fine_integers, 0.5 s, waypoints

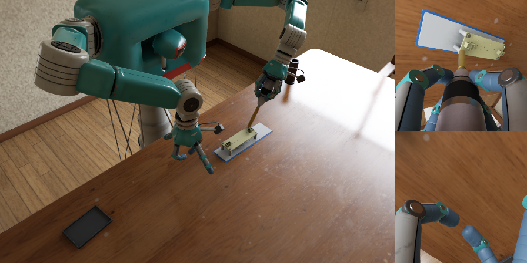R 429 -200 119, -1 1 -100, 0 -100 -1, 10, tips 0 -12 111, 95 0 110, 0 12 111, -94 0 110. L 420 173 139, -1 -51 -86, 89 -40 23, 26, tips 0 21 121, 20 0 122, 0 -19 122, -19 0 122. Base. Camera 917 -643 816, -52 52 -67, 70 71 1
42949,-19981,11950,-31357,51,79,1006,0,-1183,11112,9478,0,10988,0,1163,11120,-9439,0,11023,41960,17283,13914,22752,13751,-3977,2618,0,2065,12125,2004,0,12205,0,-1892,12202,-1939,0,12223,0,0,0

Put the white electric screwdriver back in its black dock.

42957,-20026,11944,-31356,51,77,1038,0,-1162,11112,9651,0,10821,0,1122,11086,-9669,0,10798,41976,18810,15505,22277,13479,-4328,1149,0,-438,10527,-2198,600,8204,300,1603,9401,2156,800,8624,3,0,1
